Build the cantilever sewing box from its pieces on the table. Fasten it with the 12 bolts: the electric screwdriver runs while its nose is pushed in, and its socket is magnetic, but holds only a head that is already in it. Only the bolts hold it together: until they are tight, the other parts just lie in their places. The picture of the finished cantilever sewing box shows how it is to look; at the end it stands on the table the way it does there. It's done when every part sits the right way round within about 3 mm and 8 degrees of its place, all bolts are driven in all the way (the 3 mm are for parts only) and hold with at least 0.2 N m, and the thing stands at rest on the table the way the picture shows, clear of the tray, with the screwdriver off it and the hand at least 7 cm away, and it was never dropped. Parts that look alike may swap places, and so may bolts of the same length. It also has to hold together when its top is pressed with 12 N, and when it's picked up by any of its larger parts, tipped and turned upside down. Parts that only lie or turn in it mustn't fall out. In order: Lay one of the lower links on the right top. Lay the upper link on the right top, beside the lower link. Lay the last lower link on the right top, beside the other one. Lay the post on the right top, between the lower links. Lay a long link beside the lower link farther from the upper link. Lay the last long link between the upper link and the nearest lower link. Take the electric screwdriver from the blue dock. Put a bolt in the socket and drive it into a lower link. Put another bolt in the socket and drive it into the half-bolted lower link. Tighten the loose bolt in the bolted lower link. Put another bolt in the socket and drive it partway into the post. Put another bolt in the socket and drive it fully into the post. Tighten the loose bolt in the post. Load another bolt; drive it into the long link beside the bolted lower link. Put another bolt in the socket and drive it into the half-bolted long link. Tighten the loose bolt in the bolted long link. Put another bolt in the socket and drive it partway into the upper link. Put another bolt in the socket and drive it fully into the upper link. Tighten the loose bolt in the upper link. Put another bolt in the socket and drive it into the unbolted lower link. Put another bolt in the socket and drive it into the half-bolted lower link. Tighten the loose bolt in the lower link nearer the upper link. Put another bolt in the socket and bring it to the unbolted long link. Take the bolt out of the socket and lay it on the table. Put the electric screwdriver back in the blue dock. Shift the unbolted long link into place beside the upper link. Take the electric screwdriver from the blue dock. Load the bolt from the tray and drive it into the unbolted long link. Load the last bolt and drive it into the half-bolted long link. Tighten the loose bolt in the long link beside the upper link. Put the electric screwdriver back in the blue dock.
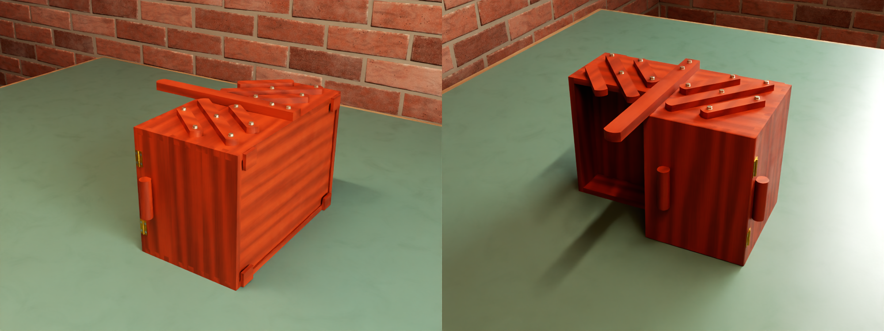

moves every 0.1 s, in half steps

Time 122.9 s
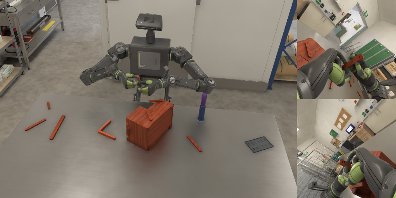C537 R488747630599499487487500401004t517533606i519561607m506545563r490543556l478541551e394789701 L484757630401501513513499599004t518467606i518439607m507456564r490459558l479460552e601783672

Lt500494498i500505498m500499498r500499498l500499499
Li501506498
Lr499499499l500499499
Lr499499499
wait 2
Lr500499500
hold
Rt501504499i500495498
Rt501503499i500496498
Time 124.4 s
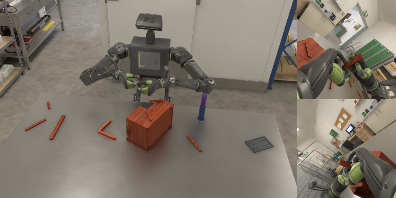C537 R488747630599499487487500401007t517532607i518562607m506545563r490543556l478541551e394789701 L484757630401501513513499599005t517467606i519439608m507455563r490457556l479458551e601783672

Rt500492501m500499506r500498504l500499503 Li501506497
Rm500500507r500499503l500499503
Rt500498500i499502501m500500506r500499506l501499506
R493498504m500500506r500499505l500500504
R477496506r500500504l500500503
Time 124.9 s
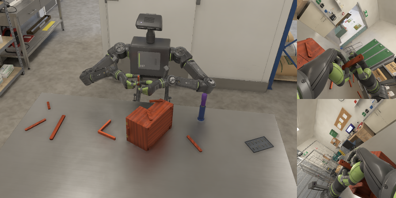C537 R488747630599499487487500401018t517524607i517570608m506544571r490541563l479540557e393789701 L484757630401501513513499599005t517467606i519439608m507455563r490457556l479458551e601783672

R460494508m500500503r500500502l500500502
R445494509r500500502l501499502
R444496510
R457498507
R473498504
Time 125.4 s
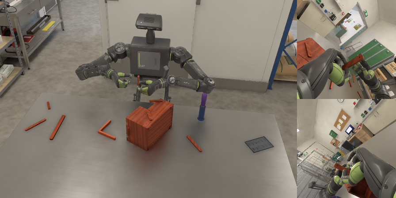C537 R475747632599499487487500401018t517524607i517570608m506544574r490541566l479539559e384784711 L483756631401501513513499599005t517467606i519439608m507455563r490457556l479458551e601783672

R490498503
hold
hold
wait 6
Lt501495498
hold
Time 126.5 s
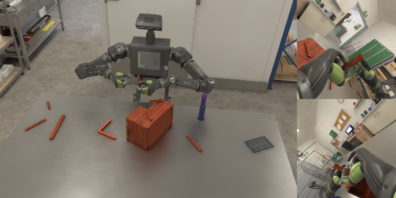C537 R474747632599499487487500401018t517524607i517570608m506544574r490541566l479539559e383783712 L484757630401501513513499599005t517467606i519439608m507455563r490457556l479458551e601783672

hold
Li501506496
hold
hold
hold
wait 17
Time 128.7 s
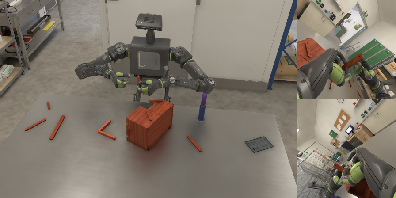C537 R474747632599499487487500401018t517524607i517570608m506544574r490541566l479539559e383783712 L484757630401501513513499599005t518467606i519439607m507455563r490457556l479458551e601783672

R497498503
R483498504
R465498508500498503500
R443498513500498510500
R429498517500498518500
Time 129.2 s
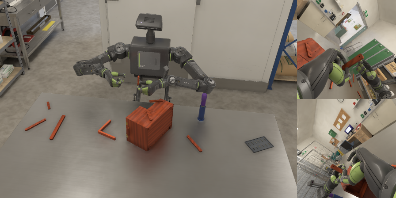C537 R466747633599502487487500401018t517524607i517570608m506544574r490541566l479539559e380780718 L484757630401501513513499599005t518467606i519439607m507455563r490457556l479458551e601783672

R422498525501496536500
R423498532500492550500
R431496536499490555500
R438498535499492558500e487454519
R441498533499492558500
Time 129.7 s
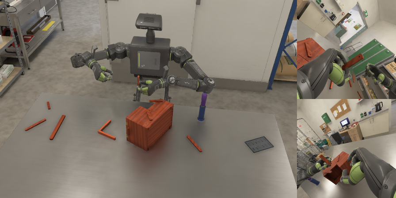C537 R444749643587549493495496400018t517524607i517570608m506544574r490541566l479539559e374770727 L483756630401501513513499599005t518467606i519439607m507455563r490457556l479458551e601783672

R441500533499492558500
R441504533500492557500
R441504533500492557500
R444504533499492558500
R444504533500492560500
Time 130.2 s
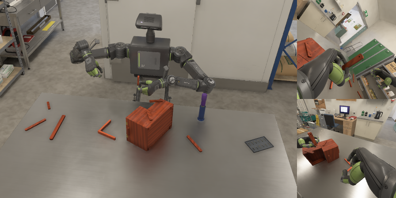C537 R427752651551586498505495400018t517524607i517570608m506544574r490541566l479539559e373762728 L483757630401501513513499599005t518467606i519439607m507455563r490457556l479458551e601783672

R446504535500492560500
R447506533499494555500
R455506530500494550500
R462504526500494544500
R473502520501496533500
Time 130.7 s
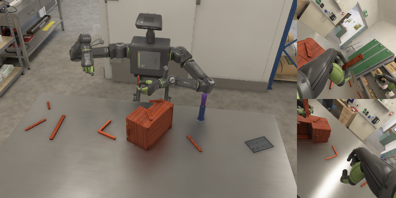C537 R413754659510599500511499401018t517524607i517570608m506544574r490541566l479539559e373758728 L483757631401501513513499599005t518467606i519439607m507455563r490457556l479458551e601783672

R480502514501498523500
hold
hold
hold
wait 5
L503496503
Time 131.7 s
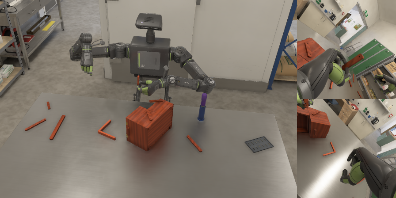C537 R410755660500600500512500401018t517524607i517570608m506544574r490541566l479539559e373757729 L483757631401501513513499599005t518467606i519439607m507455563r490457556l479458551e601783672

L503482503
L501464502
L501442502e499460486
L503424503
L503408503
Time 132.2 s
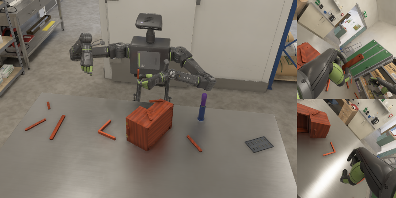C537 R410755660500600500512500401018t517524607i517570608m506544574r490541566l479539559e373757729 L483745631401501513513499599005t518467606i519439607m507455563r490457556l479458551e601775669

L503398503e493428482
L503392500
L503390500
L501392502e484430490
L501394502
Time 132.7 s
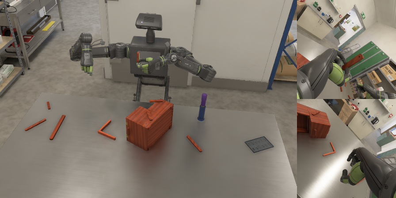C537 R410754660500600500512500401018t517524607i517570608m506544574r490541566l479539559e373757729 L483714630401501513513499599005t518467606i519440607m507455563r490457556l479458551e597756665

L503404500498500501500
L504416502
L504436502
L503454503
L503474503
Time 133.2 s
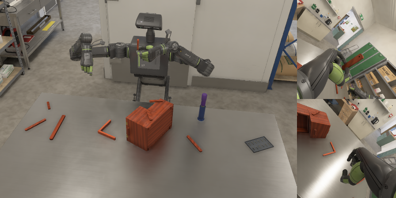C537 R410755660500600500512500401018t517524607i517570608m506544574r490541566l479539559e373757729 L483697631401501513513500599005t518467606i519440607m507455563r490457556l479458551e592745664

hold
hold
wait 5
B500499498
B501494488
B502486472
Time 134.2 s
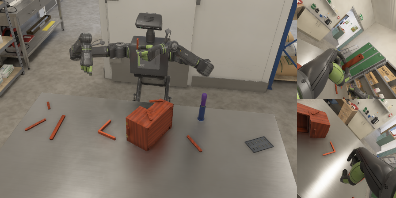C537 R409754661500600500511500401018t517524607i517570608m506544574r490541566l479539559e372757731 L482696631401501514514500599005t518467606i519440607m507455563r490457556l479458551e590744663

B502477455
R490500503500498500500 B502471443
B502469438
B502470440
B502475450
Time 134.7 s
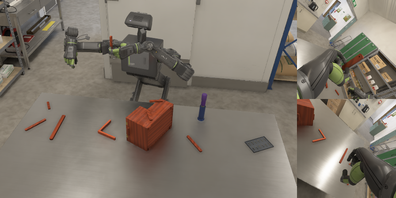C537 R376755685500600501492501400018t517524607i517570608m506544574r490541566l479539559e356757760 L441697640406501534534500594005t518467606i519440607m507455563r490457556l479458551e556744649

R508496501 B502483466
B501492484
hold
hold
hold
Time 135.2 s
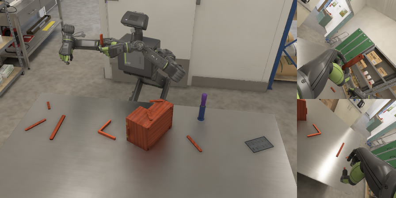C537 R369754693500600501486501401018t517524607i517570608m506544574r490541566l479539559e352757769 L432696644408501540540500592005t518467606i519440607m507455563r490457556l479458551e545744647

hold
hold
hold
L506498501
hold
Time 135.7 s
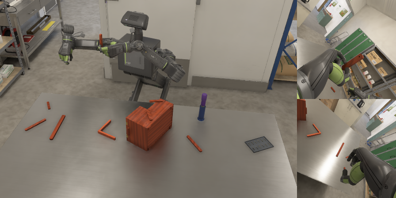C537 R368755693500600500485501401018t517524607i517570608m506544574r490541566l479539559e352757769 L431696644408501540540500592005t518467606i519440607m507455563r490457556l479458551e545744646

hold
hold
hold
hold
hold
hold
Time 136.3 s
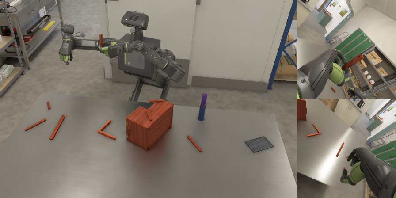C537 R369755693500600501485501401018t517524607i517570608m506544574r490541566l479539559e352757769 L431696644408501540540500592005t518467606i519440607m507455563r490457556l479458551e545744646

L506502498499500498500
L514510491493504495500
L522522482487506490500
L533534470483510486500
L541544461478512479500
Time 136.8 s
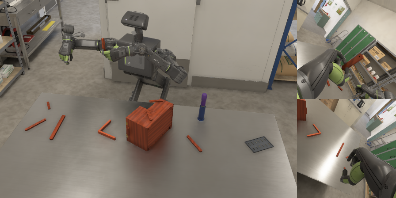C537 R369755693500600501485501401018t517524607i517570608m506544574r490541566l479539559e352757769 L436703639411513544545505589005t518467606i519440607m507455563r490457556l479458551e548747647

L547554453471516475500
L550560451470518473500
L550564451469518471500
L550564451466518471500
L549562452467518473500
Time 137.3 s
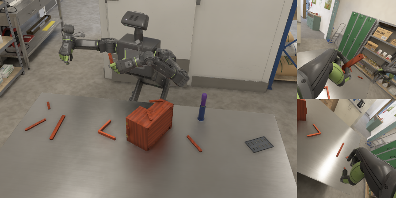C537 R369755693500600501485501401018t517524607i517570608m506544574r490541566l479539559e352757769 L448720627424544548559515579005t518467606i519440607m507455563r490457556l479458551e552753647

L549564452467518473500
L549564452467516473500
L547564451467516470500
L546562452467518470500
L544564453467518473500
